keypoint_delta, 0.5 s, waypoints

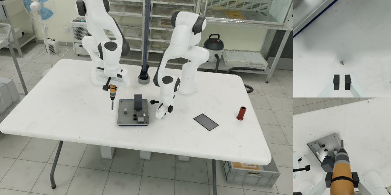R -174 785 1135, -2 100 8, -95 -4 30, 35. L 157 1030 1189, 0 100 0, 50 -1 86, 10. Camera 1075, 2 60 80, 100 -4 0

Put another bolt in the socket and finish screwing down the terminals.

R500499500467498510533502490 L503525504490500514511500487
